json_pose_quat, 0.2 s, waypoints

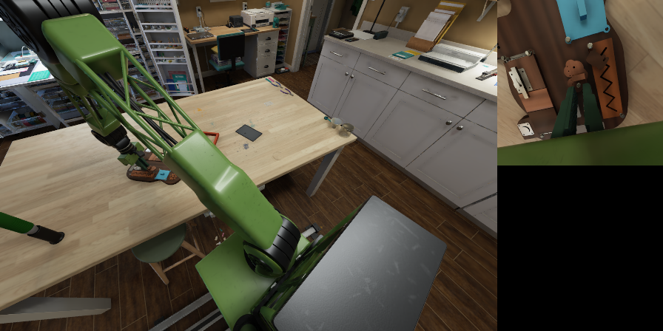R 757 201 14, -14 -13 -98, -67 74 0, 12. Base. Camera -2 145 710, 48 -41 -78, -65 -76 0
{"arm": {"position": [0.757, 0.201, 0.014], "rotation": [0.087, 0.357, -0.930, 0.035], "gripper": 0.012}, "base": [0.000, 0.000, 0.000]}

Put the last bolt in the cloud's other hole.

{"arm": {"position": [0.757, 0.201, 0.033]}}
